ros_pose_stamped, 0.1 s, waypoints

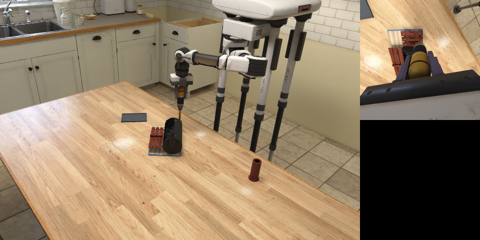R 586 -47 210, 1 0 -100, -86 51 0, 36. Base. Camera 1571 998 891, -60 -63 -50, -74 67 4
pose: {position: {x: 0.5862, y: -0.0473, z: 0.2098}, orientation: {x: -0.494, y: 0.869, z: 0.000, w: 0.004}}
gripper: {position: 0.0357}
base: {forward: 0.0000, left: 0.0000, turn_left: 0.000}

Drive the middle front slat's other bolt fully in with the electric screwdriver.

pose: {position: {x: 0.5853, y: -0.0477, z: 0.2078}, orientation: {x: -0.493, y: 0.870, z: 0.000, w: 0.000}}
gripper: {position: 0.0000}
base: {forward: 0.0000, left: 0.0006, turn_left: 0.000}
